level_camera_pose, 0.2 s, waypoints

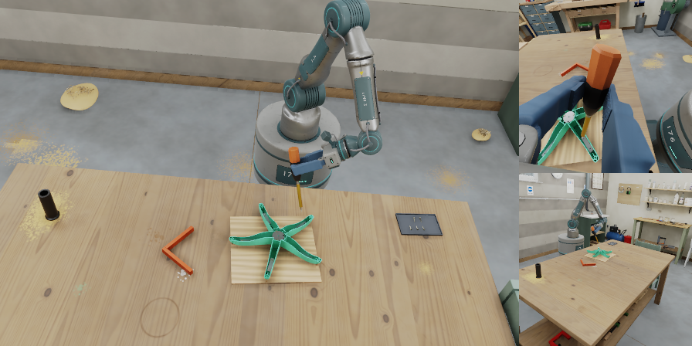R 175 1048 1109, -88 47 0, 18 33 93, 31. Base. Camera 1283, 4 70 71, 100 -6 0
R544762527412547500518533593031 B500500500

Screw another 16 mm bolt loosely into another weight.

R536761523407538502512522597022
